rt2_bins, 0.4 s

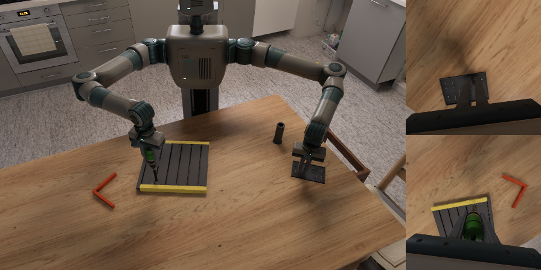R 662 -158 183, 0 0 -100, -34 -94 0, 37. L 581 492 25, 0 0 -100, -27 -96 0, 9. Base. Camera 1431 92 1114, -70 -4 -71, -4 100 -2

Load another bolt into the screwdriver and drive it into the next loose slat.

0 129 129 122 128 128 128 202 128 128 128 128 128 128 236 128 128 128
